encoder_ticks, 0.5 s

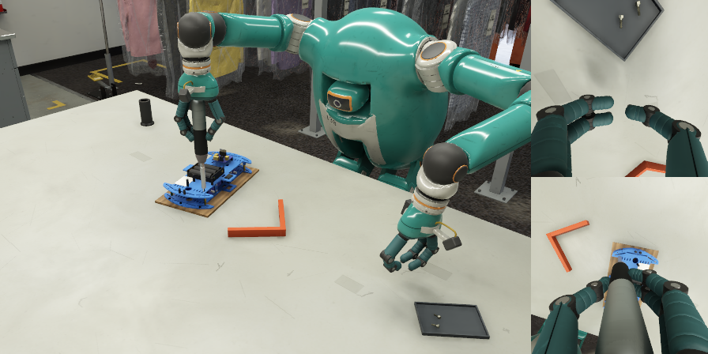R joints 123 40 -71 61 95 -101 109, 619 -76 202, 1 -1 -100, 50 -87 1, 21, tips 0 -19 145, 12 20 146, -12 18 146. L joints 85 88 -64 84 -77 73 -2, 554 424 47, 8 -16 -98, 95 -28 13, 14, tips 0 16 130, 12 -15 130, -12 -15 130. Torso joints 376. Base. Camera 1273 739 651, -64 -60 -48, -68 73 0
3445,2503,1244,2747,3128,903,3292,21,0,-19,145,12,20,146,-12,18,146,3013,3049,1318,3001,1172,2876,2029,14,0,16,130,12,-15,130,-12,-15,130,376,0,0,2048

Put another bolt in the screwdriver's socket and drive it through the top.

3446,2502,1245,2746,3128,902,3292,6,0,7,133,12,-4,135,-12,-1,138,3055,2959,1280,2768,1104,2956,2203,14,0,16,130,12,-15,130,-12,-15,130,376,0,0,2048
